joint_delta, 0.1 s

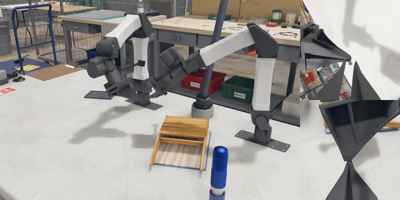R joints 9 -2 114 66 57 65, 287 -134 141, -5 55 -83, 83 49 27, 1. L joints 62 1 118 6 101 77, 273 -113 149, 55 -61 -57, -10 63 -77, 16. Camera 1151 657 618, -71 -59 -38, -64 77 -2

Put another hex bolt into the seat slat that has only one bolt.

R500500500500500500499 L500500500504500499487
